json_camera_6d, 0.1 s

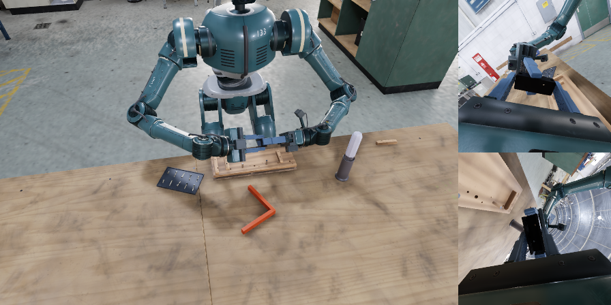R 106 -32 991, 91 -9 41, -10 -100 0, 29. L 117 -35 996, -99 13 -10, -10 2 99, 76. Base. Camera 819, -2 -71 -70
{"right": {"position": [0.106, -0.032, 0.991], "rotation": [-0.409, 0.043, 0.912, -0.097, -0.995, 0.003], "gripper": 0.029}, "left": {"position": [0.117, -0.035, 0.996], "rotation": [-0.130, -0.991, 0.002, -0.101, 0.016, 0.995], "gripper": 0.076}, "base": [0.000, 0.000, 0.000]}

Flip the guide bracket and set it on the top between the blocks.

{"right": {"position": [0.106, -0.032, 0.991], "rotation": [-0.409, 0.043, 0.912, -0.097, -0.995, 0.003], "gripper": 0.000}, "left": {"position": [0.118, -0.035, 0.996], "rotation": [-0.131, -0.991, 0.002, -0.101, 0.015, 0.995], "gripper": 0.090}, "base": [0.000, 0.000, 0.000]}
